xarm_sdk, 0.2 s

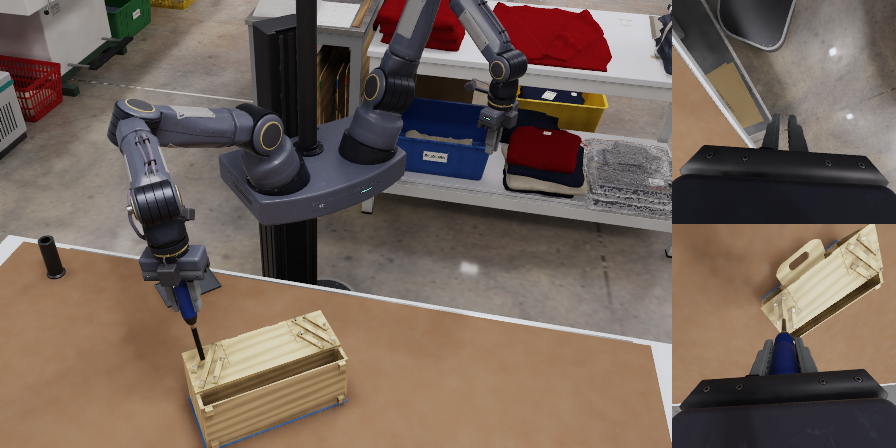R 466 -554 314, 12 6 -99, 61 78 12, 30. L 345 329 313, 0 -1 -100, -26 97 -1, 11. Base. Camera 1339 -799 1186, -66 43 -62, 54 84 2
right.set_servo_cartesian([466.4, -554.2, 314.0, 172.9, 3.5, 141.6])
right.set_gripper_position(230)
left.set_servo_cartesian([344.5, 329.2, 312.9, -179.5, -0.4, -164.9])
left.set_gripper_position(86)
base.move(0.0, 0.0, 0.0)

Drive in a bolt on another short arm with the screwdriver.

right.set_servo_cartesian([456.3, -572.8, 312.7, 170.3, 5.2, 141.4])
right.set_gripper_position(3)
left.set_servo_cartesian([344.4, 329.2, 312.7, -179.5, -0.4, -164.9])
